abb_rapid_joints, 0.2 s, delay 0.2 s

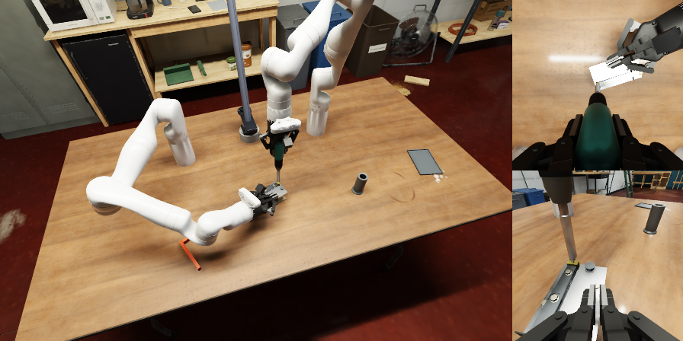R joints -27 90 -72 88 17 54 95, 440 -17 73, -44 80 -41, 87 48 0, 4. L joints 13 26 -46 92 20 70 117, 370 29 255, 1 0 -100, 0 -100 0, 35. Camera 1001 -186 923, -64 13 -76, 26 96 -5
T_ROB_R: MoveAbsJ [-26.8,90.2,-71.9,88.1,17.0,53.6,95.1], vmax, fine, tool0;
T_ROB_R: g_MoveTo 4.4;
T_ROB_L: MoveAbsJ [13.2,25.7,-45.9,92.1,20.0,70.0,116.9], vmax, fine, tool0;
T_ROB_L: g_MoveTo 35.4;

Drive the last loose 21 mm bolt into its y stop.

T_ROB_R: MoveAbsJ [-26.7,90.3,-71.5,88.2,17.4,53.1,95.1], vmax, fine, tool0;
T_ROB_R: g_MoveTo 6.1;
T_ROB_L: MoveAbsJ [13.3,25.8,-45.9,92.1,20.1,70.2,116.8], vmax, fine, tool0;
T_ROB_L: g_MoveTo 25.7;
